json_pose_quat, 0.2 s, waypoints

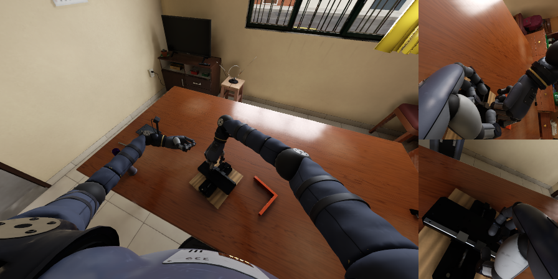R 473 26 81, -8 -16 -98, -85 53 -1, 11, tips 18 28 106, 17 65 108, 6 44 74, -10 40 66, -21 39 59. L 512 157 155, -42 -91 1, -78 37 50, 16, tips 17 -25 106, 17 -68 107, 6 -44 74, -10 -40 66, -21 -39 59. Base. Head 9 50. Camera 126 12 698, 63 10 -77, 16 -99 0
{"right": {"position": [0.473, 0.026, 0.081], "rotation": [0.073, 0.482, -0.872, 0.049], "gripper": 0.011, "thumb": [0.018, 0.028, 0.106], "index": [0.017, 0.065, 0.108], "middle": [0.006, 0.044, 0.074], "ring": [-0.010, 0.040, 0.066], "little": [-0.021, 0.039, 0.059]}, "left": {"position": [0.512, 0.157, 0.155], "rotation": [0.677, 0.518, -0.477, 0.215], "gripper": 0.016, "thumb": [0.017, -0.025, 0.106], "index": [0.017, -0.068, 0.107], "middle": [0.006, -0.044, 0.074], "ring": [-0.010, -0.040, 0.066], "little": [-0.021, -0.039, 0.059]}, "base": [0.000, 0.000, 0.000], "head": [0.163, 0.873]}

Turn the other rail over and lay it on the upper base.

{"right": {"position": [0.472, 0.026, 0.085], "rotation": [0.075, 0.482, -0.871, 0.048], "ring": [-0.010, 0.040, 0.065], "little": [-0.022, 0.039, 0.059]}, "left": {"position": [0.512, 0.158, 0.156], "ring": [-0.010, -0.040, 0.065], "little": [-0.021, -0.039, 0.060]}, "base": [0.000, 0.000, 0.001], "head": [0.161, 0.873]}
